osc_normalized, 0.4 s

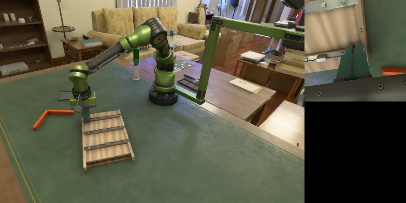R 451 -31 819, -7 -15 -99, 91 -43 0, 5. Camera 721 629 1331, -60 -60 -53, -73 69 5

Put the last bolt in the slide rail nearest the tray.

[-0.006, 0.004, -0.007, 0.000, 0.000, 0.000, 1.00]
